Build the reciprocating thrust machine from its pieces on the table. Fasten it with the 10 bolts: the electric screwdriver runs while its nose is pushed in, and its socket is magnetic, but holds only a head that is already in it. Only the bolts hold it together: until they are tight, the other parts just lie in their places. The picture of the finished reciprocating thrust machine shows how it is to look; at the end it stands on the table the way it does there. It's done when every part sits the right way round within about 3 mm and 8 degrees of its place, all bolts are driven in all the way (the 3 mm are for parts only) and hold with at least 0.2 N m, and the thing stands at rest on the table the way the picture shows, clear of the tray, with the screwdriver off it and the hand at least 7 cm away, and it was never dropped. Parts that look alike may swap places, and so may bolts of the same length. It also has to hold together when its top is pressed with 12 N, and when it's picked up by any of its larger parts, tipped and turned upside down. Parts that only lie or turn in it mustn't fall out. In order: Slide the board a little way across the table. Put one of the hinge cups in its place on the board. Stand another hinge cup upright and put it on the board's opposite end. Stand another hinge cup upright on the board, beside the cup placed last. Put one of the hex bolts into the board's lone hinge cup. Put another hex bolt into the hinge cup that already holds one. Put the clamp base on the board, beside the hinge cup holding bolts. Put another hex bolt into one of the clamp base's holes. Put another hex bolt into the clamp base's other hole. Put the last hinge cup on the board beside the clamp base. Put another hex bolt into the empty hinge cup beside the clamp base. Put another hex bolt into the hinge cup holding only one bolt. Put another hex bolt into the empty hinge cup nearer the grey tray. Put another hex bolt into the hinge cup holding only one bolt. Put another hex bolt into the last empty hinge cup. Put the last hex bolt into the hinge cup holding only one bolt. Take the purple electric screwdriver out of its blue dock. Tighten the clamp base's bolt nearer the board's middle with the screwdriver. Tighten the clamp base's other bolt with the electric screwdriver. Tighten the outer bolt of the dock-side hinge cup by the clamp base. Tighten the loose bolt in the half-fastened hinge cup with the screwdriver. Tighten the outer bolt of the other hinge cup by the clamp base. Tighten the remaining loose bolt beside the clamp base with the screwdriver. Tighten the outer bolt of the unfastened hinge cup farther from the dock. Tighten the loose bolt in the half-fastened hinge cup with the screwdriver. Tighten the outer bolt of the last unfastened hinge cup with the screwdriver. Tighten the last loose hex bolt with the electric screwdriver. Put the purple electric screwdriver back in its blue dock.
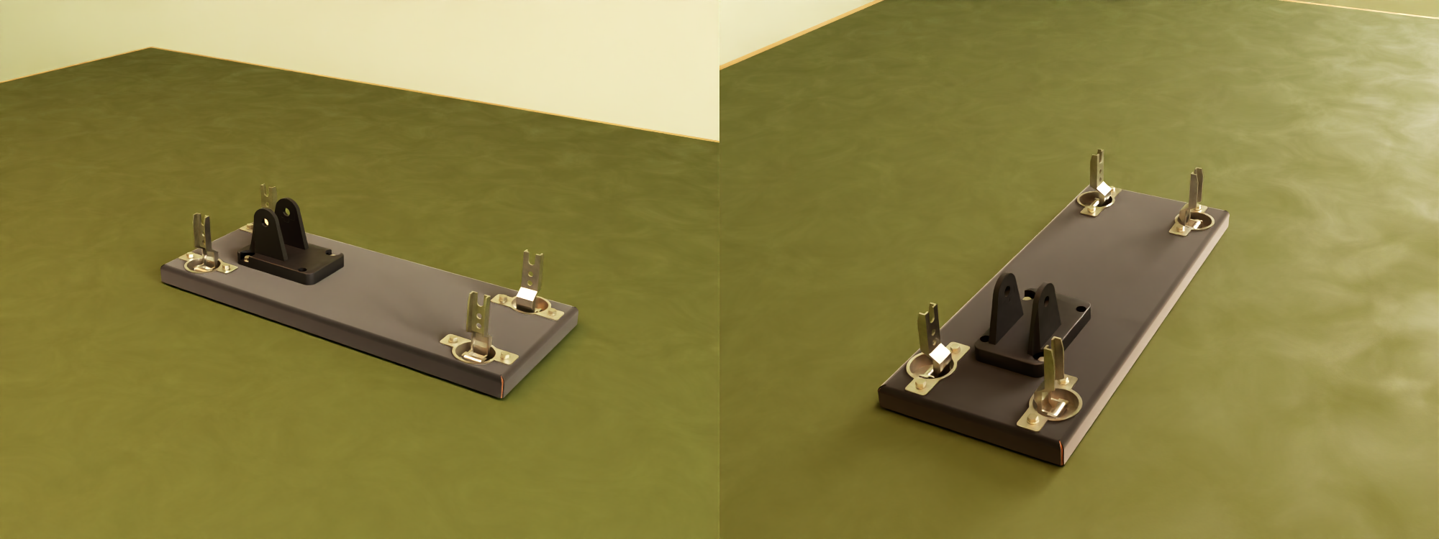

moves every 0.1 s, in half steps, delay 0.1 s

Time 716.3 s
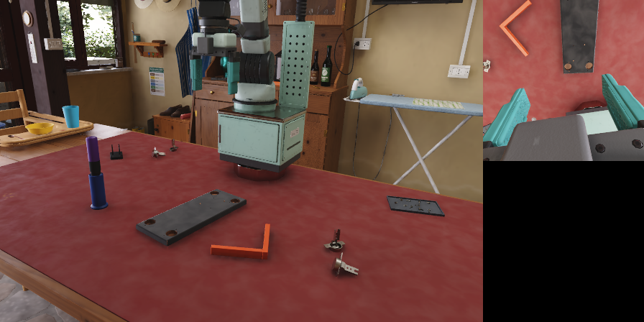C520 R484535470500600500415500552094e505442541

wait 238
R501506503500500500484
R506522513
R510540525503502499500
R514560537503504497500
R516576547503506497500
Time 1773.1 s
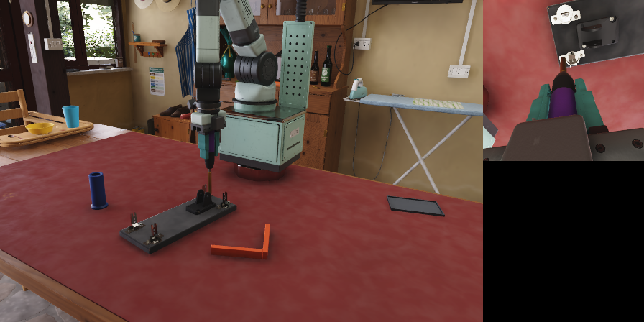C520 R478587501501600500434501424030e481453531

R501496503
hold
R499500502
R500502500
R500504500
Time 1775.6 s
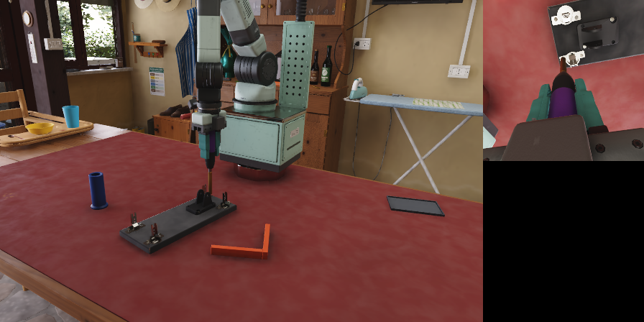C520 R478587501500600500435500424030e482453531

hold
hold
hold
hold
hold
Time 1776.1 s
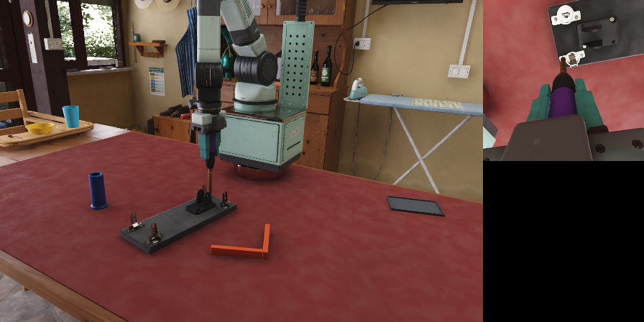C520 R478587501500600500435500424030e482453531

hold
hold
R501500498
R501496498
R497496501
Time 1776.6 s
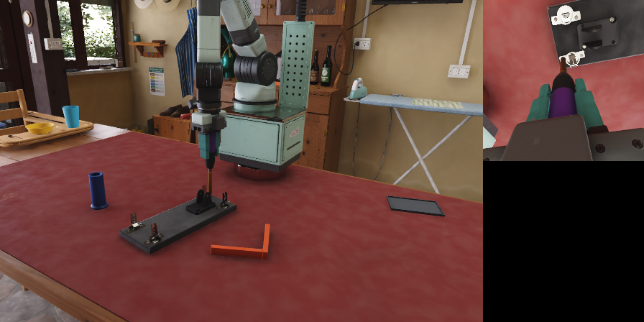C520 R478587501500600500435501424030e482453531

R493496506
R496498505
R499500502
R500502500
R500504500
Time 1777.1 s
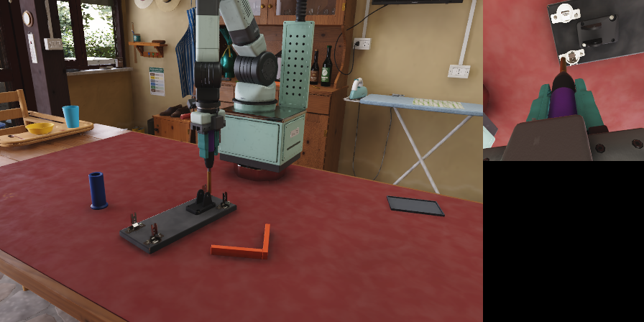C520 R478587502501600500434501424030e481452532

hold
hold
hold
hold
hold
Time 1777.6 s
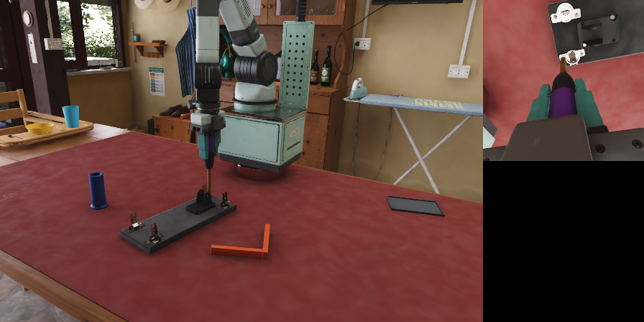C520 R478588502501600500435501424030e481453531

hold
hold
hold
hold
hold
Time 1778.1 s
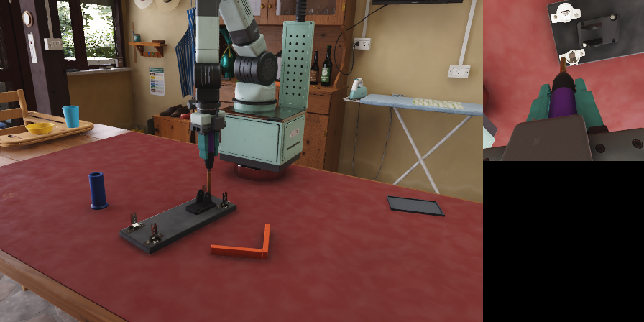C520 R478588502501600500435501424030e481453531

R500502500
R500504500
R500506500
hold
hold
